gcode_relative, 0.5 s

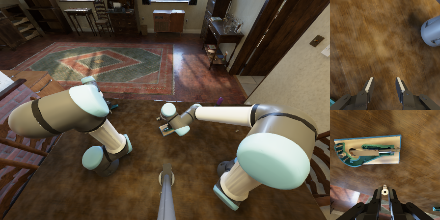R 395 43 139, 41 12 -90, -42 90 -7, 14. L 410 507 135, -28 -18 -94, -92 34 20, 46. Camera -85 5 857, 61 4 -79, 6 -100 0

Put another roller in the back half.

T1 G91 G1 X12.9 Y-75.5 Z-9.4 A-3.4 B11.5 C-0.1 S0.4
T2 G91 G1 X-15.7 Y92.7 Z-8.1 A7.2 B-4.6 C17.9 S46.1
